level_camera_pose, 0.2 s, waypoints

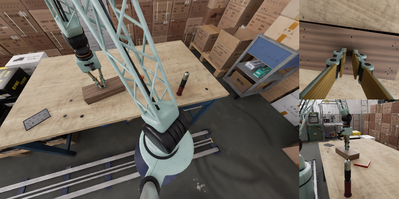R -381 581 550, 0 100 0, -88 0 -47, 17. Base. Camera 668, 0 82 57, 100 0 0
R405645387500600500412500453017 B500500500

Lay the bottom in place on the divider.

R406645386500600501412500453009
